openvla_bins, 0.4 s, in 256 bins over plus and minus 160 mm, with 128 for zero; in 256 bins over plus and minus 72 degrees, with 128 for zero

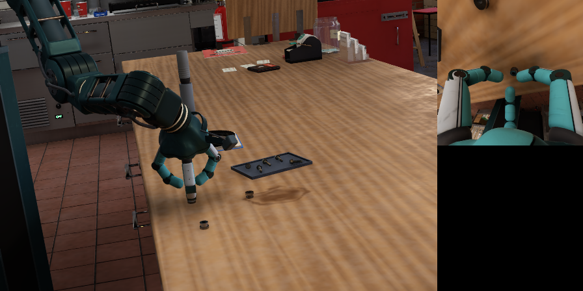R -54 83 1260, 8 85 53, -79 37 -48, 27, tips 0 -22 136, 19 11 137, -19 11 136. Base. Camera 1194, -11 -96 -27

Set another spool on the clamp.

129 141 132 128 128 128 46 128 128 128 128 128 128 128 128 128 128 128 128
